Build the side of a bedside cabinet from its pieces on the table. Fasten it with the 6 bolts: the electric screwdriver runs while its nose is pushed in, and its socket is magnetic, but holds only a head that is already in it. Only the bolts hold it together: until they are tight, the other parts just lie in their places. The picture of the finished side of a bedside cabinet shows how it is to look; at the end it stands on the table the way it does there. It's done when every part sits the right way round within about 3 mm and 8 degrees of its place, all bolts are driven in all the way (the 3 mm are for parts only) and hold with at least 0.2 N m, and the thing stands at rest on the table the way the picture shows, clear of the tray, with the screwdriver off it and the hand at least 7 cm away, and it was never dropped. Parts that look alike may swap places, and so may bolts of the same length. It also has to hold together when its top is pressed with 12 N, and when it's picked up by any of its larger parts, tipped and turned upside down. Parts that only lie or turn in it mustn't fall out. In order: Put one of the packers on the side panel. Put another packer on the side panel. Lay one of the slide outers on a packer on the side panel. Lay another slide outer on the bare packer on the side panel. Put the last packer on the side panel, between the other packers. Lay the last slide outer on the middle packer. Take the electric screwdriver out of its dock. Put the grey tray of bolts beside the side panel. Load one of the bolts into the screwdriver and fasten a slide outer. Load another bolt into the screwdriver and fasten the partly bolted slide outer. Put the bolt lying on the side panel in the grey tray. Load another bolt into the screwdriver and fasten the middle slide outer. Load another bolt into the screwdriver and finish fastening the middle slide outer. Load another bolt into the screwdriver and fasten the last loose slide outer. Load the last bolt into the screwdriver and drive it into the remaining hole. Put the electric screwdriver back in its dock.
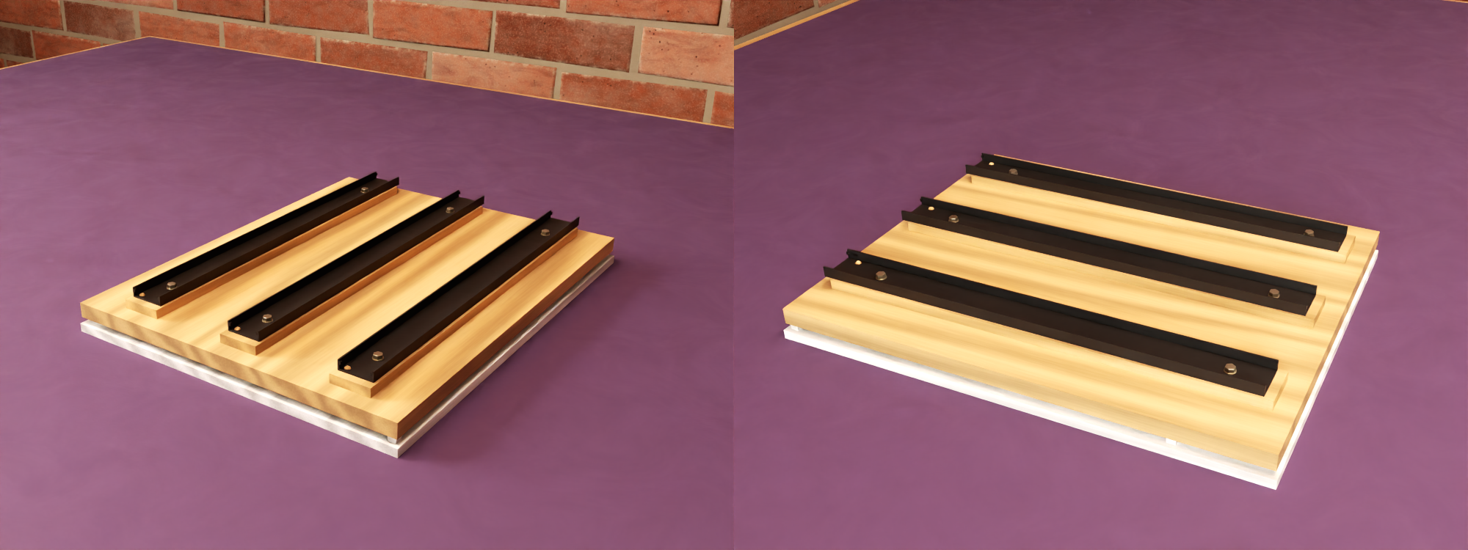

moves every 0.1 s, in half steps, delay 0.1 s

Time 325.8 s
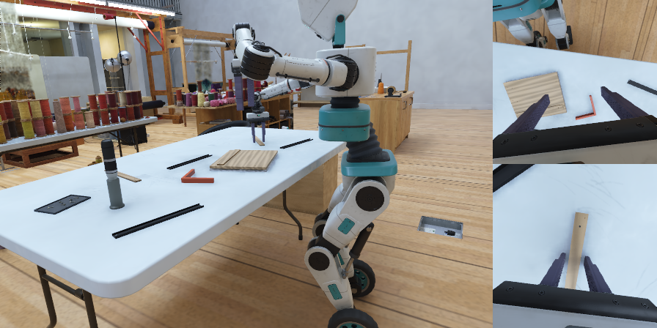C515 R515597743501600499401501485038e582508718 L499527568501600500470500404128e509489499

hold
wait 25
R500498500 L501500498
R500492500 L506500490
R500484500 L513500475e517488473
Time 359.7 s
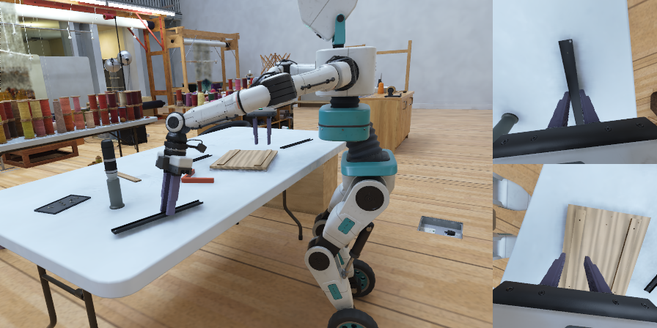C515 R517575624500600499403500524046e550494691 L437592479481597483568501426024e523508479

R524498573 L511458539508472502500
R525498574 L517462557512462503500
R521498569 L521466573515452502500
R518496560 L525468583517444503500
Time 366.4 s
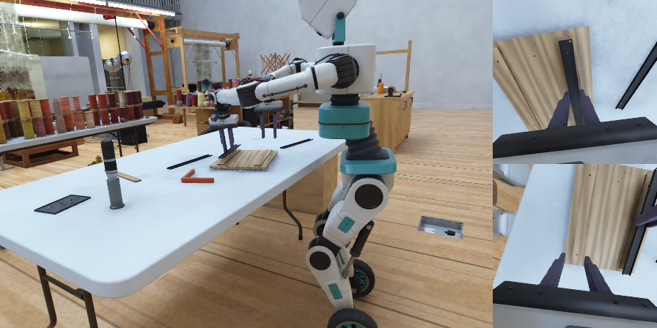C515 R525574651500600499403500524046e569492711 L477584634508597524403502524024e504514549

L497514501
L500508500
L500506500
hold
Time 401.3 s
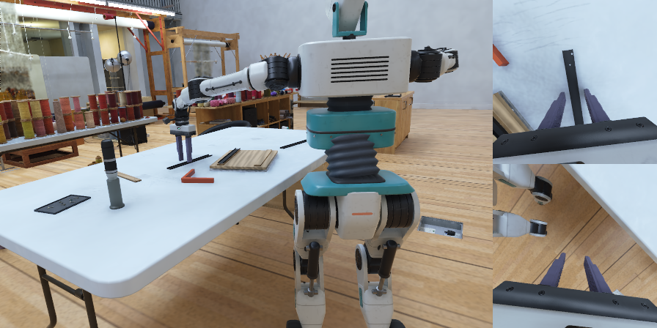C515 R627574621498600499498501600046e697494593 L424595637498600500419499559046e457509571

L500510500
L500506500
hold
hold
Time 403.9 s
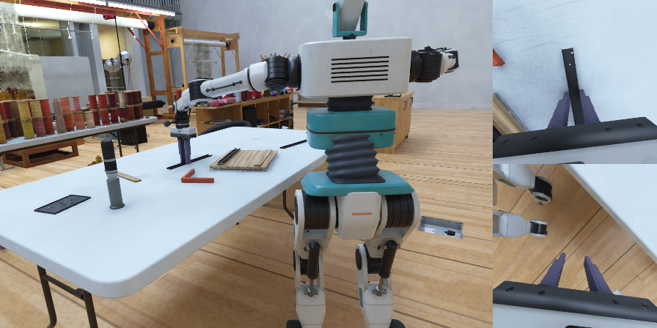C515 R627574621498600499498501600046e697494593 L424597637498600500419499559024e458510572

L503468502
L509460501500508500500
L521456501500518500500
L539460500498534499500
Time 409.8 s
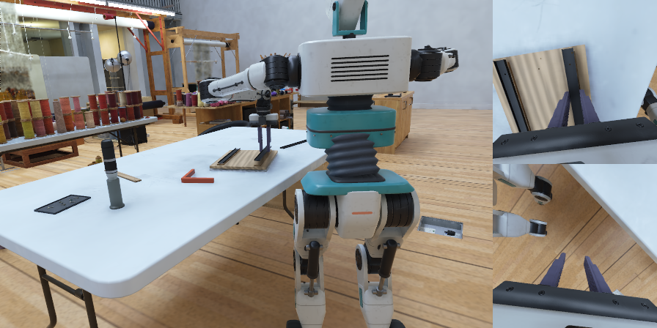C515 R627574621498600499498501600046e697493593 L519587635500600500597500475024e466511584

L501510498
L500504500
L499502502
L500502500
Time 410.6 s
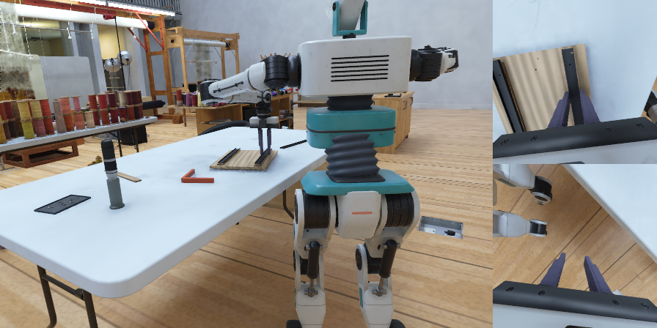C515 R627574621498600499498501600046e697493593 L519590635501600501597500475024e466512584

hold
L499500502
L498502499
hold
L501502498
hold
hold
L500504500
hold
L500506500
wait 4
L500506500500500500522
hold
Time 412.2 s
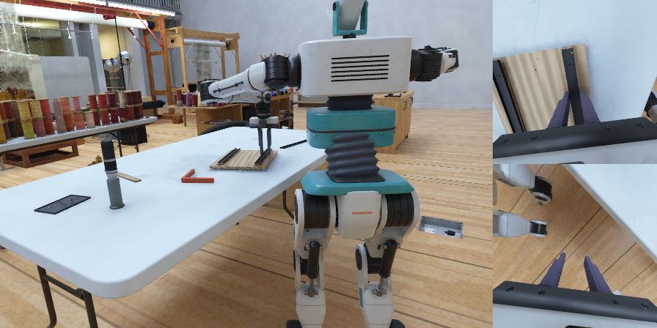C515 R627574621498600499498500600046e697494593 L519590635501600501597499475024e466512584

hold
hold
hold
hold
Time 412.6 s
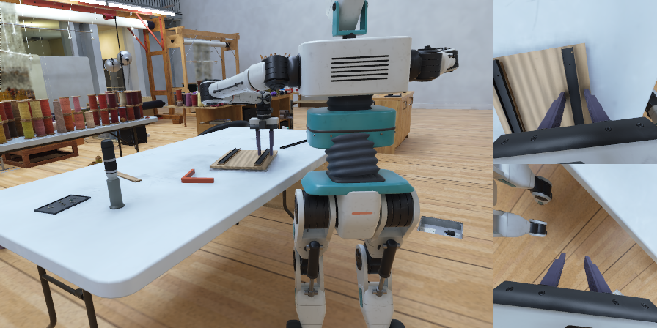C515 R627574621498600499498501600046e697494593 L519591635501600501597500475046e466513584

L502496501
L500492500
L500484500
L500472500
L500464500
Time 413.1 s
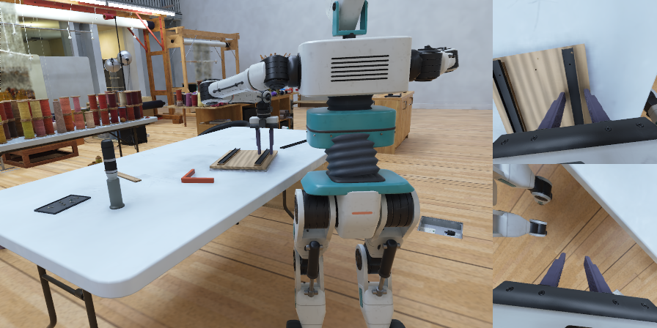C515 R627574621498600499498501600046e697493593 L519589635501600501597499475046e466512584

L501456498
L500452500
L500456500
L498464499
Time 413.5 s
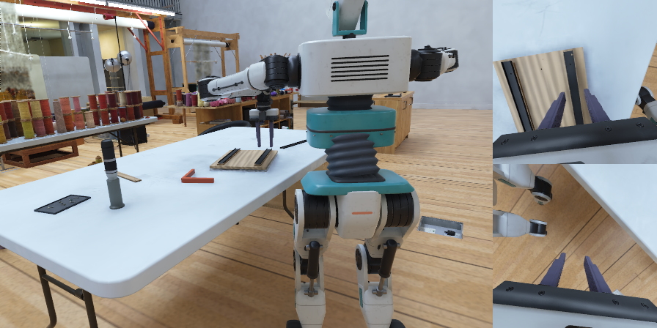C515 R627574621498600499498501600046e697493593 L519580635501600501597500475046e465509584

L497474501
L499484502
hold
hold
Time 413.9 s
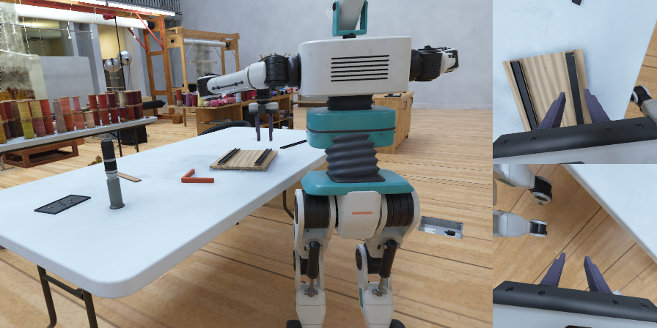C515 R627574621498600499498501600046e697493593 L519573635501600501597499475046e465507584

hold
hold
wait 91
L498500499500498500500
L489500496500490500500
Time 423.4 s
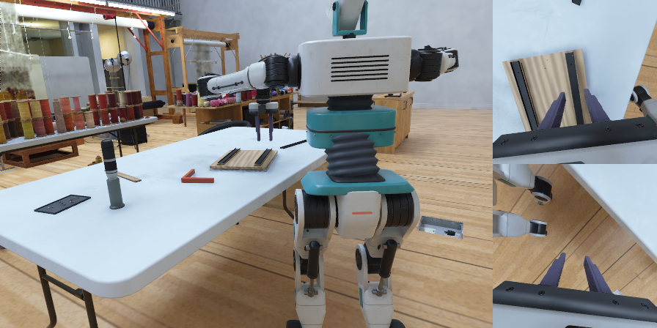C515 R627574621498600499498501600046e697493593 L519573635501600501597499475046e465507584

L476500490502478501500
L456500483505462503500
L437500476508448507500
L422500471510436506500
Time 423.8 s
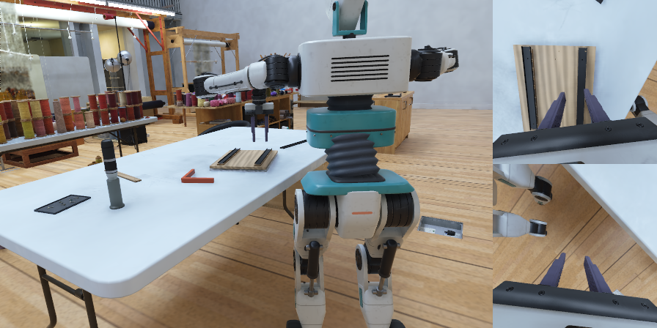C515 R627574621498600499498501600046e697493593 L512573632498600504600502497046e461506580

L411500470511426504500
L406500466512422503500
L407500465514422504504
L409500466515424502500
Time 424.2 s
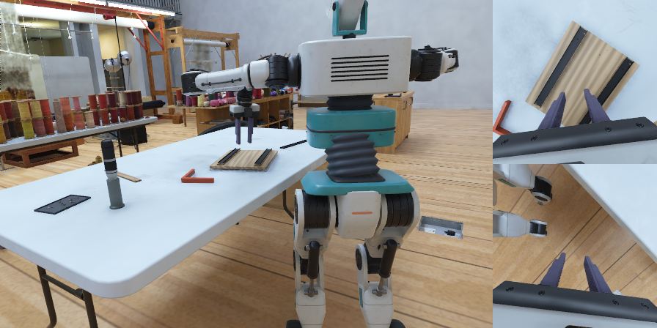C515 R627574621498600499498501600046e697494593 L492574625491599510585502552046e453502563

L407502467516424500500
L407502467519424500500e489476418
L409502466520424498504
L409500466521424496497
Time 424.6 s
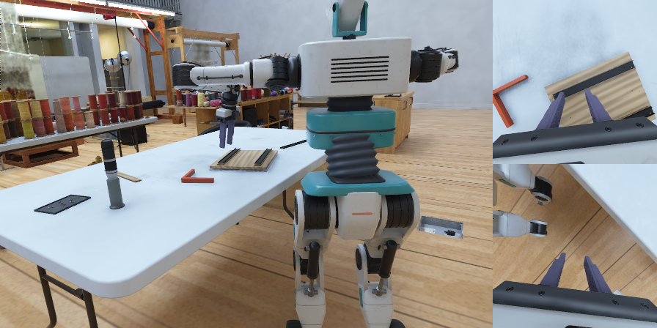C515 R627574621498600499498501600046e697494593 L472574618483597516542492590050e449496544

L409498466524426496500e505476426
L409498466525426494500
L409498468526426492500
L407500465526428492500
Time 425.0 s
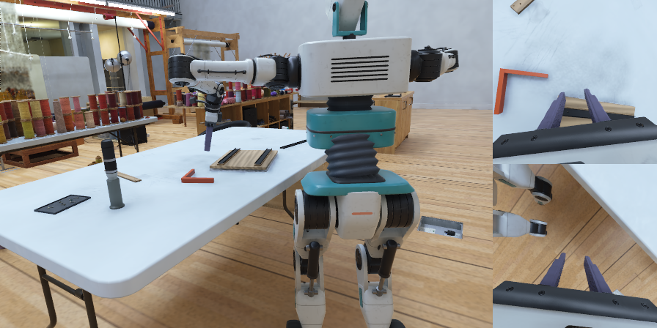C515 R627574621498600499498501600046e697494593 L452574611476595523485474595047e450491527

L407498465528428492500
L407498465530428490505e516496447
L407498465531428488500
L409498466532430486500
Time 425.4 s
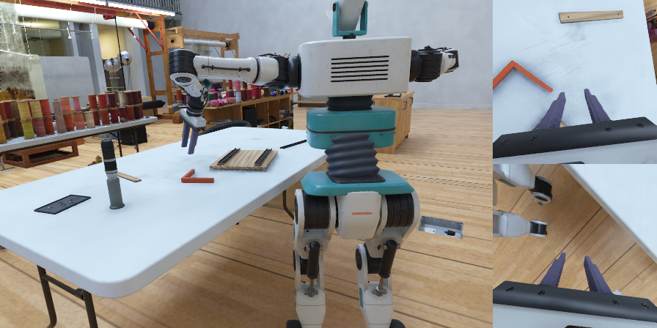C515 R627574621498600499498501600046e697494593 L431573604470591528436459565047e454488514

L410498467534432486497
L409498466535432484500e515518464
L410498467535436484500
L426498472529448487500
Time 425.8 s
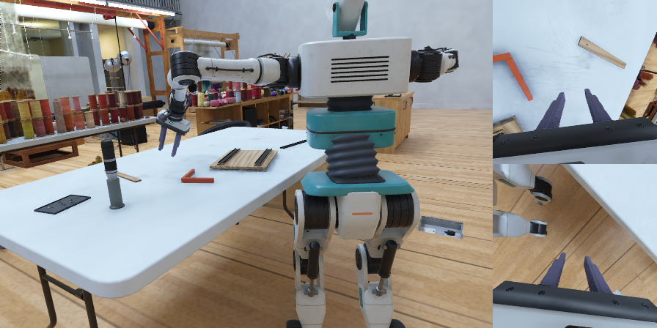C515 R627574621498600499498501600046e697494593 L411573596464587534410458511049e457490506

L443496478522460490500e508540479
L449496481521464492500e513584475
Re500500500 L448498482522464490500e519612481
L444498480523462488500e524624496
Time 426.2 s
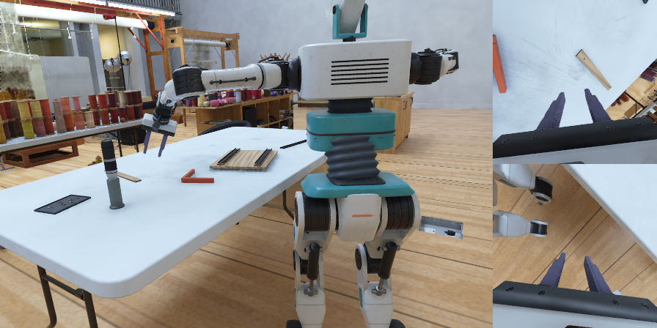C515 R627574621498600499498501600046e697495593 L397572591459583538409467474049e459500501

L443498482526460488500e527622517
L440504480527458486500e526620534
L432506485528458484500e520606556
L435514488527462486500e513582567
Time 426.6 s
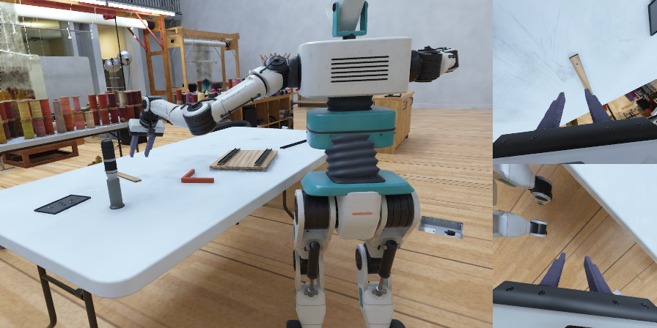C515 R627574621498600499498501600046e697494593 L384572587456580541419486442049e465527503

L447520496521472489500e506548555
L461520502512482496500
L477514507504492500500
L489508507
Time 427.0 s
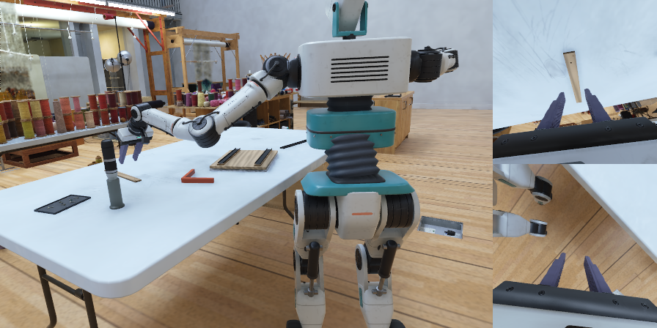C515 R627574621498600499498501600046e697494593 L373577586455578543431500428049e466539515

L495504504
hold
hold
hold
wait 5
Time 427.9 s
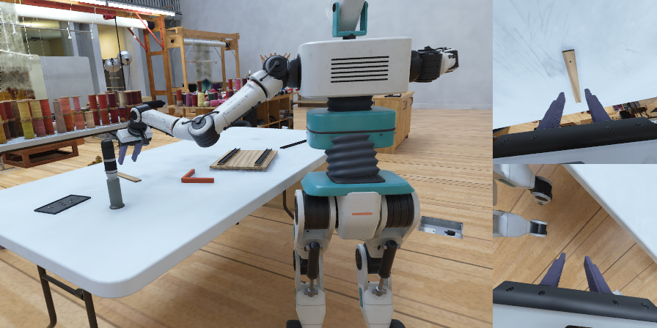C515 R627574621498600499498501600046e697494593 L372578587454577543431500428049e466539516

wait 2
L500502500500500500497
L496506502
L491512506500500500507
L487520513
L482528517
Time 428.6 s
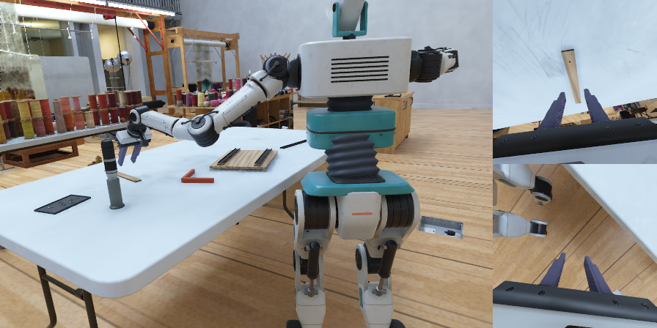C515 R627574621498600499498501600046e697494593 L371580588454577543431500428046e465539517

L478534522e491502534
L477536523
L478534522
L480530518
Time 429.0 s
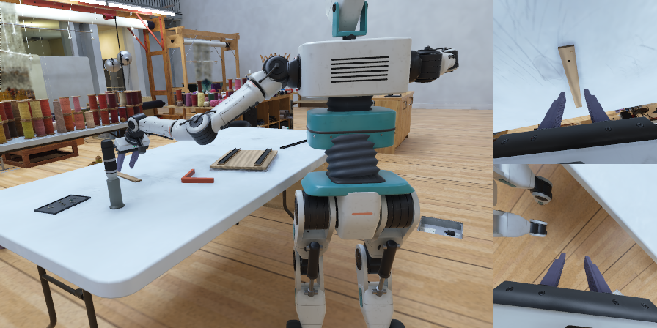C515 R627574621498600499498501600046e697494593 L366587593454578543431500428046e463538524

L483524513
L487520511
L489516510
L493512508
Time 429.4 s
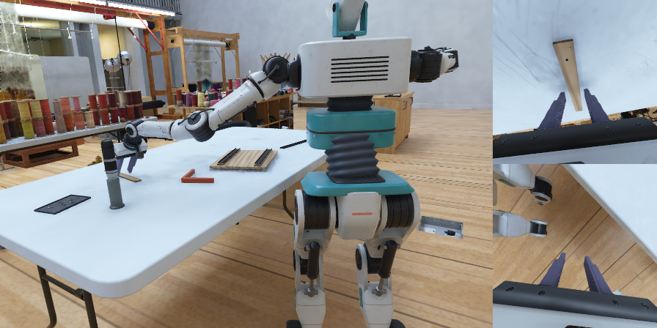C515 R627574621498600499498501600046e697494593 L362593596454578543431500428046e461537531

L495510504
L496506502
hold
hold
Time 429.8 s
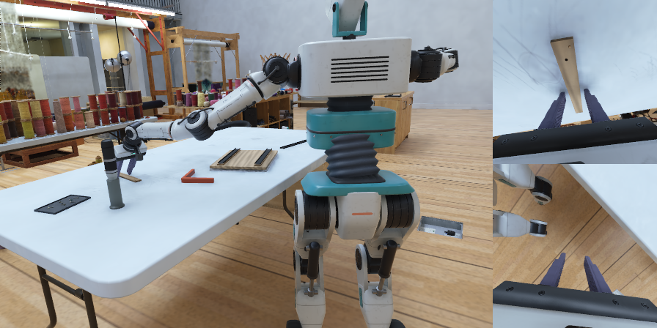C515 R627574621498600499498501600046e697494593 L361594597454577543431500428046e460536533

L500500500500498500466
hold
L500500500500500500500
hold
L500500500
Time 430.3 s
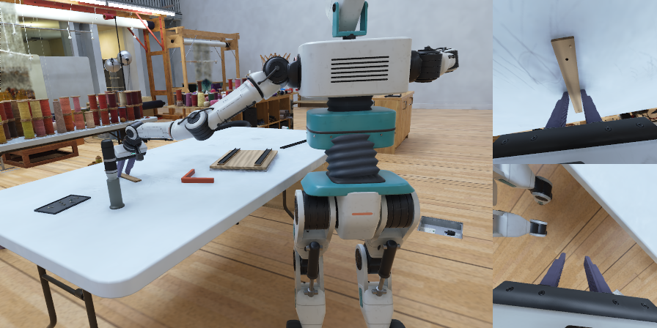C515 R627574621498600499498501600046e697494593 L361594597454577543431500427027e460536533

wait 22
L500496500
L500490500
L500476500
L500464500499502502500
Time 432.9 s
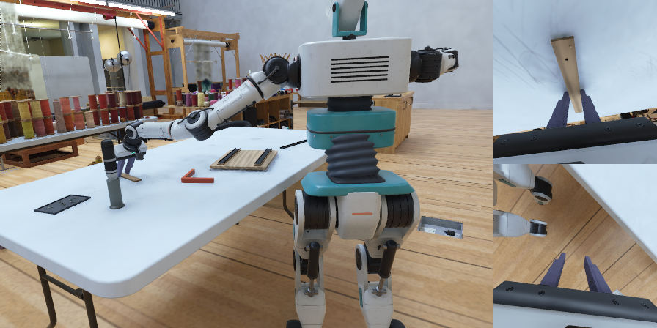C515 R627574621498600499498501600046e697494593 L361594597454578543431500427027e460536533

L499454506496508507500
L500442516493518512500
L502432527484532523500e494484491
L503426537477544535500
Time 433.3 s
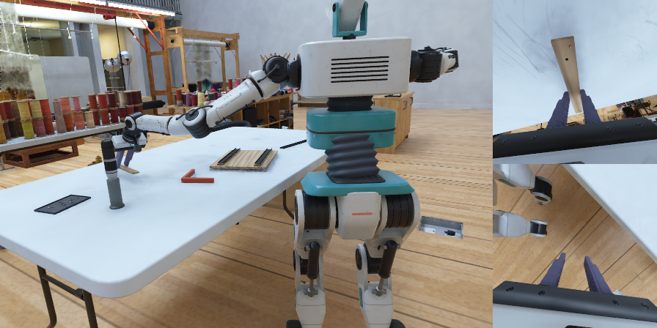C515 R627574621498600499498501600046e697494593 L361583598453576544427494432027e459533530

L504422544471552543500
L506422552467560548500
L506418555464562551500e486468501
L505418554463560553500
